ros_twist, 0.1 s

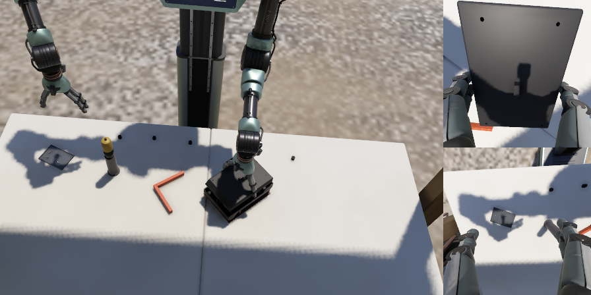R 311 -468 1018, 0 0 -100, 0 100 0, 126, tips 0 -75 146, 12 74 147, -12 74 147. L 476 186 868, -1 1 -100, 75 66 0, 126, tips 0 77 144, 12 -78 144, -12 -78 144. Base. Camera 1280 49 2164, -59 4 -81, -4 100 7

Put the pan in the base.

right_twist: {linear: {x: 0.000, y: 0.000, z: 0.000}, angular: {x: 0.00, y: 0.00, z: 0.00}}
right_gripper: {position: 0.126}
right_thumb: {thumb_x: 0.000, thumb_y: 0.000, thumb_z: 0.000}
right_index: {index_x: 0.000, index_y: 0.000, index_z: 0.000}
right_middle: {middle_x: 0.000, middle_y: 0.000, middle_z: 0.000}
left_twist: {linear: {x: 0.000, y: 0.001, z: -0.016}, angular: {x: 0.00, y: 0.00, z: 0.00}}
left_gripper: {position: 0.123}
left_thumb: {thumb_x: 0.000, thumb_y: 0.000, thumb_z: 0.000}
left_index: {index_x: 0.000, index_y: 0.000, index_z: 0.000}
left_middle: {middle_x: 0.000, middle_y: 0.000, middle_z: 0.000}
cmd_vel: {linear: {x: 0.000, y: 0.000}, angular: {z: 0.00}}
